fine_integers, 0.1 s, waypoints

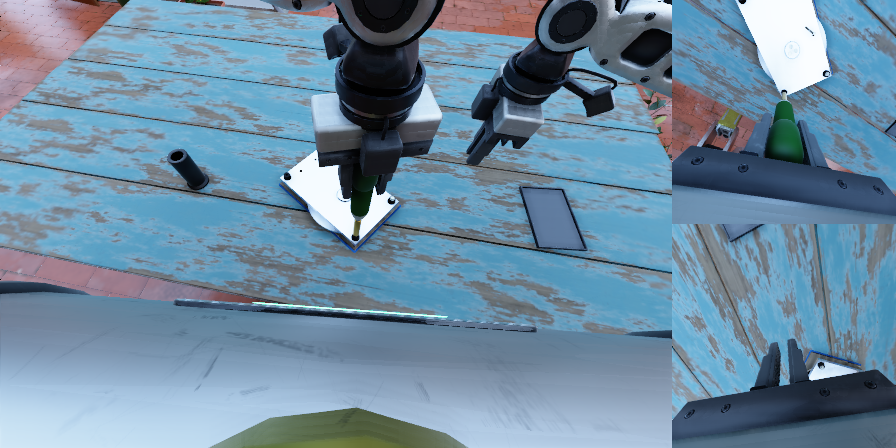R 420 -219 896, 0 0 -100, -99 16 0, 12. L 291 -18 963, -2 -1 -100, 22 -98 1, 34. Base. Head 4 64. Camera 102 4 1233, 44 3 -90, 7 -100 0
42030,-21857,89619,-20357,23908,57,1183,29086,-1822,96317,31123,3386,-294,3419,0,0,0,704,11180

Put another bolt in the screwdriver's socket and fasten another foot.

41971,-21766,89657,-20272,24024,62,1183,29082,-1772,96604,31105,3457,-297,0,8,-1,-4,708,11175
